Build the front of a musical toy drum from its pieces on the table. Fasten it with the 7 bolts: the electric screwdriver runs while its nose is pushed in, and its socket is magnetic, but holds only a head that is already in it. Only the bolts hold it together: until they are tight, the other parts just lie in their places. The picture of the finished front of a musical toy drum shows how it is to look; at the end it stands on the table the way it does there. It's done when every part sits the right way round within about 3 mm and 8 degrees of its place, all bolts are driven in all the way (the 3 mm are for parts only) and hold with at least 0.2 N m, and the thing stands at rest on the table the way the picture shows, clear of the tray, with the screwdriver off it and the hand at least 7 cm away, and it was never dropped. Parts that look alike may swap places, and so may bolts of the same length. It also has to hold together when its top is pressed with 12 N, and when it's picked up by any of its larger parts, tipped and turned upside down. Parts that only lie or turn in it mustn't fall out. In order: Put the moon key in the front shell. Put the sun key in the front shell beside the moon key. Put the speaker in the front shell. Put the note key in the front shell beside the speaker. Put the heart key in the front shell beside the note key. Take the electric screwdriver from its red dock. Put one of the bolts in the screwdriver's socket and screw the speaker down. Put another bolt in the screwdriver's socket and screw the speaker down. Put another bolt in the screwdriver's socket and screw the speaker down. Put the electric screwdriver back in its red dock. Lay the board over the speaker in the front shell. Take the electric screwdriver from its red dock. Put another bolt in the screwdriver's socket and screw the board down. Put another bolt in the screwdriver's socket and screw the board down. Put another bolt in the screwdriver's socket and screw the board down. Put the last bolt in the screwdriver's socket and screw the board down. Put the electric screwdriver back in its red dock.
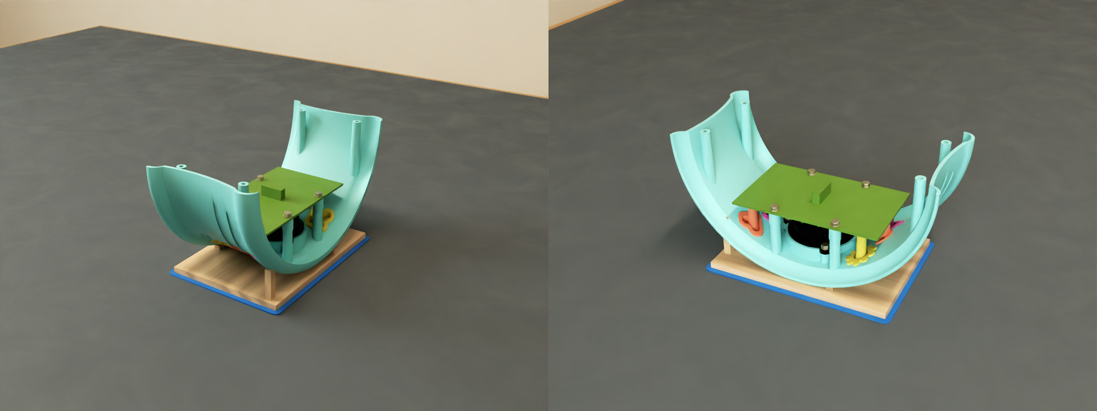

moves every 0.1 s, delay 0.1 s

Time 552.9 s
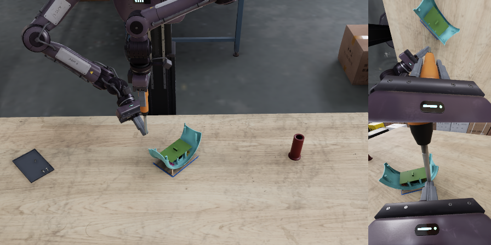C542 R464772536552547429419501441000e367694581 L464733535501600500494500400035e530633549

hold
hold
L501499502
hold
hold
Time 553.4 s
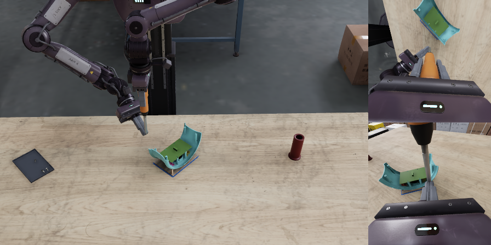C542 R464772536552547429419501441000e367694581 L464733535501600500494500400035e530633549

hold
hold
hold
hold
hold
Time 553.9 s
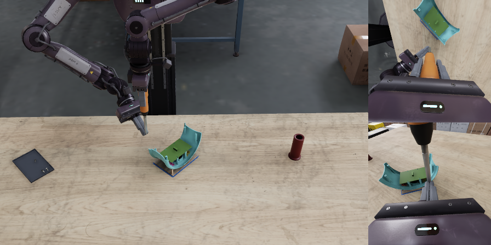C542 R464772536552547429419501441000e367694581 L464733534501600500495500400035e530633549

hold
hold
hold
hold
hold
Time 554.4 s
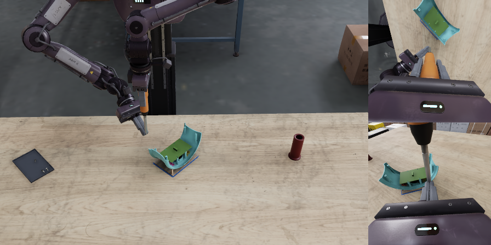C542 R464772536552547429419501441000e367694581 L464733535500600500494500400035e530633549

hold
hold
hold
hold
hold
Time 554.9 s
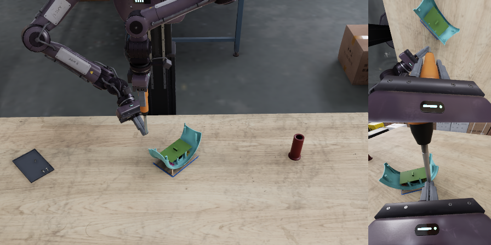C542 R464772536552547429419501441000e367694581 L464732534501600500495500400035e530633549

hold
hold
hold
hold
hold
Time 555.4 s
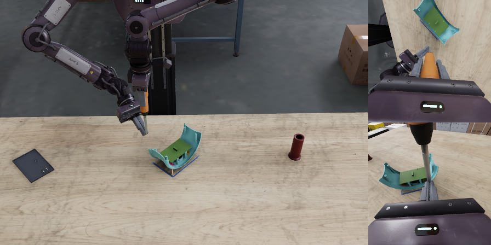C542 R464772535552547429419501441001e367694581 L464733535500600500494500400035e530633549

hold
hold
hold
hold
hold
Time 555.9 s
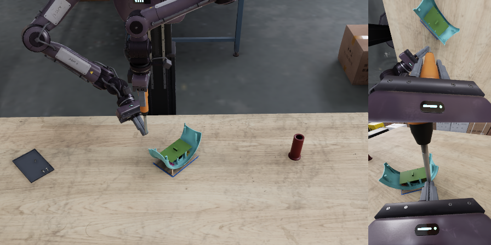C542 R464772536552547429419501441001e367694581 L464733535500600500494500400035e530633549

hold
hold
hold
hold
hold
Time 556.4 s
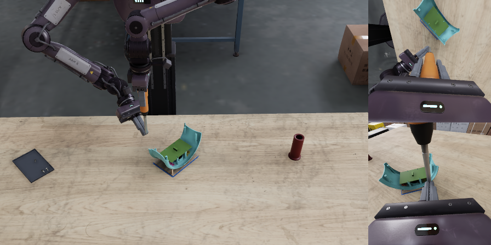C542 R464772536552547429419501441001e367694581 L464733535500600500494500400035e530633549

hold
hold
hold
hold
hold
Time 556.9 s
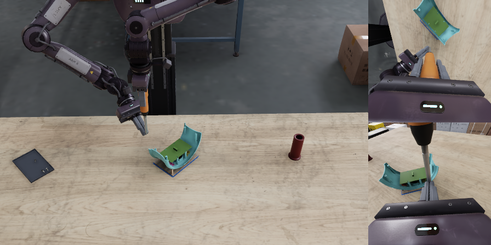C542 R464772536552547429419501441001e367694581 L464733535500600500494500400035e530633549

hold
hold
hold
hold
hold
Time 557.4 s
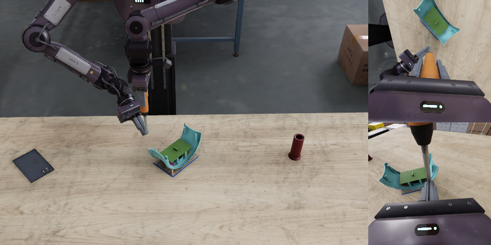C542 R464772536552547429419501441001e367694581 L464733535500600500494500400035e530633549

hold
hold
hold
hold
hold
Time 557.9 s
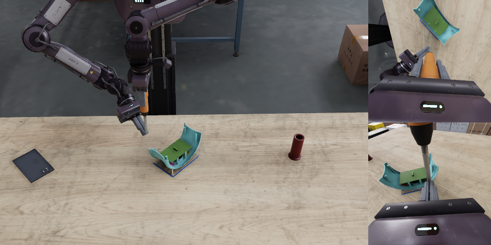C542 R464772536552547429419501441002e367694581 L464733535500600500494500400035e530633549

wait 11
R501499501500500500515
R501499501500500500510
hold
hold
hold
hold
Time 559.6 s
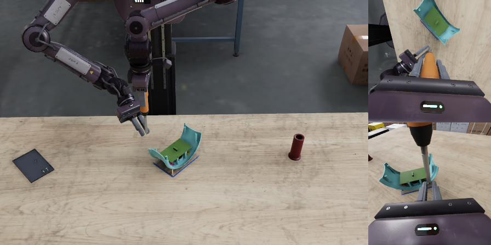C542 R464772535552547429419501441012e367694581 L464733535501600501494501400035e530633549

L501495501
L501491501
R499498504 L506489502
R496496507 L515491504
R490494510502502498500 L526498504500498500500
R482493512507506495500 L537507504500497500500e529501505
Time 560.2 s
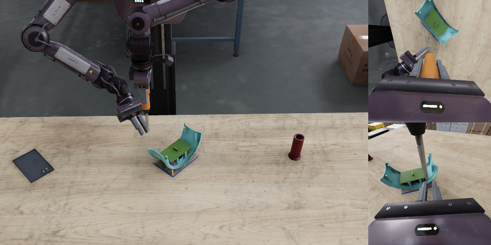C542 R462771537552547429419501442012e365693582 L468729535500600500495500400035e536631550

R474497508514512491500 L542514504500497500500
R468503500521518485500 L542515505500497500500
R464507495526522481500 L535516504500497499500
R463509494527523481500e479474511 L523517502
R462509494527524481503 L512515501
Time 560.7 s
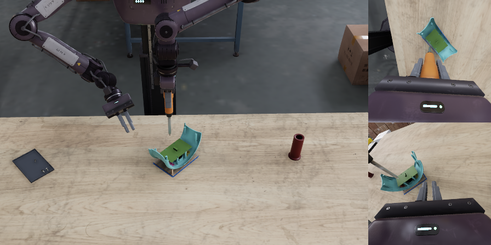C542 R448772539545558432411534470012e355686589 L487737537501600500500500400035e550634553

R461510493526526482500 L504510501
R460511493526527483500 L501505502
R461510493525529484500
R462509493524530486503
R464510494523531486495
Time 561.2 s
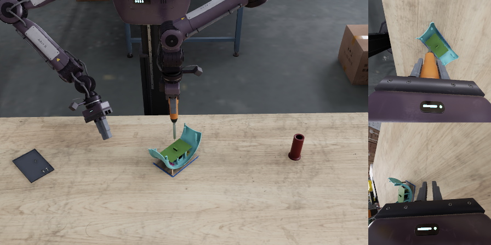C542 R424778534536576446434562543015e346673597 L490742537502600500501500400035e552637553

R463510494523532487500
R462509495522533489500
R461507494521534490504
R461506493519535492500e501496494
R461506492518536493500
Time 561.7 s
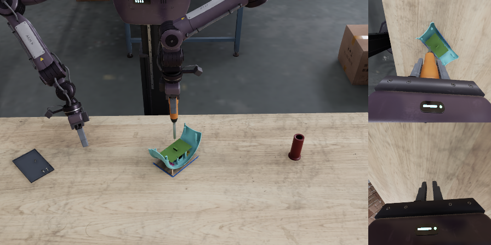C542 R402783530525588461490543590015e345670597 L490742537501600500501500400035e552637553

R462507493518537494500
R463508495518537495500
R463508495516538496500
R463508495514539498500
R463508495513539500500
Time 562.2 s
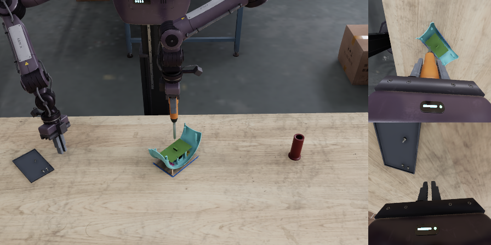C542 R381788526512597478558511581009e347672593 L490742537501600500501500400035e552637553

R464507495513538502500
R465505496512536502500e513508479
R470503496509531502500
R477503497507525502500
R484503499506519502500
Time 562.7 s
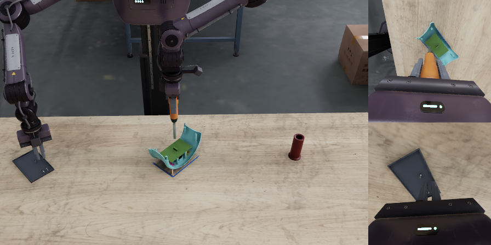C542 R363791523502600493594501534009e351675586 L490742537501600500501500400035e552637553

R489501500504512502500
R493499500502507501500
hold
hold
hold
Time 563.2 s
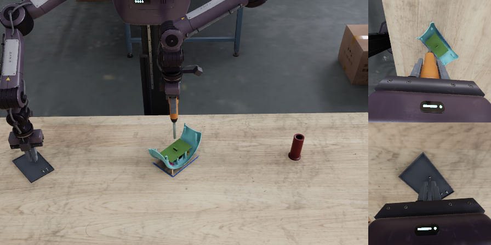C542 R357792522499600500599501513009e355678583 L490742537501600500501500400035e552637553

hold
hold
hold
hold
hold
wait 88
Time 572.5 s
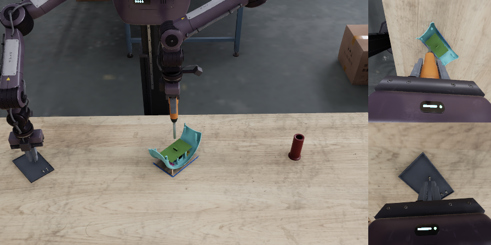C542 R357792522499600500599501513009e355678583 L490742537501600500501500400035e552637553

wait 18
R501500501 L501500501
R501504501500502500500 L500504501
R501508501499504500500 L500508501
R502509501499503499500 L500507501
R502508501 L501504500e497501499
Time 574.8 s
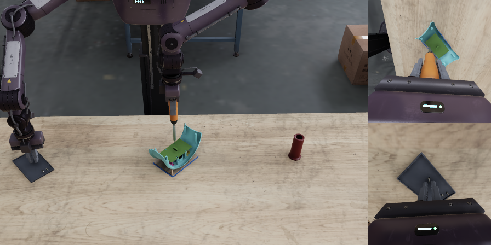C542 R357796522500600499600500510009e356680582 L489745537502600501501501400035e551639552

R501505502500501500500 L501502500
R500502502 L501502500
R500500501
R501500501
R501500501 L501502501
R501501501
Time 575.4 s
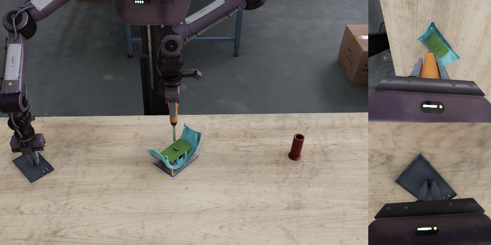C542 R357798523500600500600500509009e357681582 L489746536502600501501501400035e550639552

R501501501500500500491
hold
hold
hold
hold
hold
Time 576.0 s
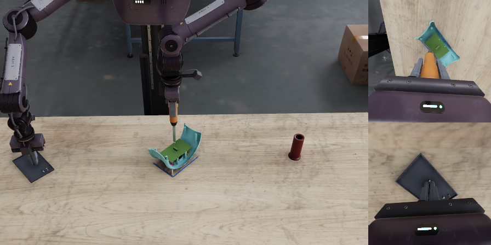C542 R357798523500600499600500508001e357681582 L489746536502600501500501400035e550639552

hold
hold
hold
hold
hold
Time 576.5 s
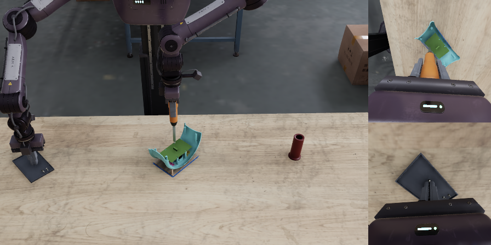C542 R357798523500600500600500508002e357681582 L489746536502600501500501400035e550639552

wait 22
L501501501
L501500501
hold
L501500501
L501500500
hold
hold
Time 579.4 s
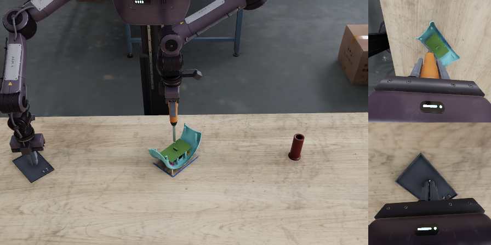C542 R357798523500600500600500508002e357681582 L489746536502600501501501400035e550638552

L501500502
hold
hold
L500499501
hold
hold
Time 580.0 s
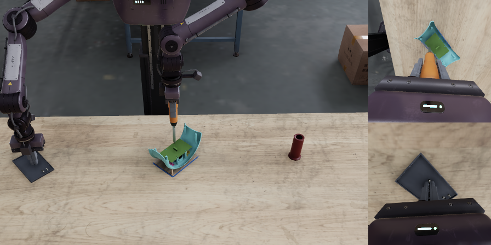C542 R357798523500600500600500508002e357681582 L489747536501600500501500400035e550639552

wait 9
L501499501
L501500501
L501501501
hold
L501500501
L501500501
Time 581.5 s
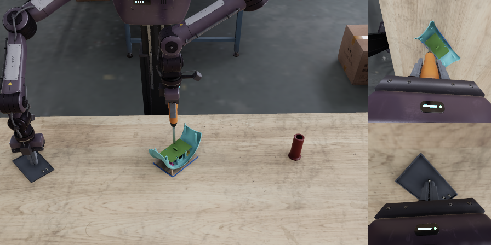C542 R357798523500600500600500508002e357681582 L489747536501600500501500400035e550639552

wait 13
L502500500
hold
L503500500
L502500500
hold
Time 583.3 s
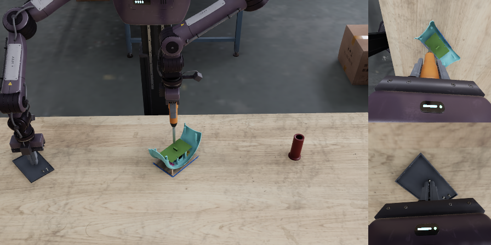C542 R357798523500600500600500508002e357681582 L490747536501600501501501400035e551639552

hold
hold
L501500501
L500500502
hold
hold
